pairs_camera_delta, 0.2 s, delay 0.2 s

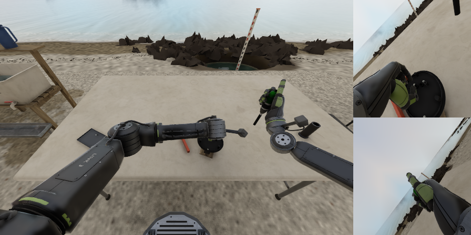R 342 -114 521, -54 -72 43, 84 -51 20, 0, tips 68 94 80, 22 47 83, 6 36 71, -12 35 71, -28 43 74. L 169 91 637, 1 66 75, -18 74 -64, 6, tips 17 -32 106, 18 -62 108, 7 -44 74, -10 -40 66, -21 -39 59. Base. Head 0 45. Camera 592, 0 -71 -71

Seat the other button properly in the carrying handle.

R: position x=+0 y=+0 z=+0 rotation rx=-0.2 ry=+0.1 rz=-0.1 thumb thumb_x=-4 thumb_y=+2 thumb_z=+0 index index_x=+0 index_y=-1 index_z=-2 middle middle_x=+0 middle_y=+2 middle_z=-2 ring ring_x=+0 ring_y=+1 ring_z=-3 little little_x=+0 little_y=+0 little_z=-2 | L: position x=+3 y=+1 z=-1 rotation rx=-0.1 ry=+5.4 rz=+5.5 grip=+1 thumb thumb_x=+0 thumb_y=+0 thumb_z=+0 index index_x=+0 index_y=+0 index_z=+0 middle middle_x=+0 middle_y=+0 middle_z=+0 ring ring_x=+0 ring_y=+0 ring_z=-1 little little_x=+0 little_y=+0 little_z=+0 | base forward=+0 left=+0 turn_left=+0.0
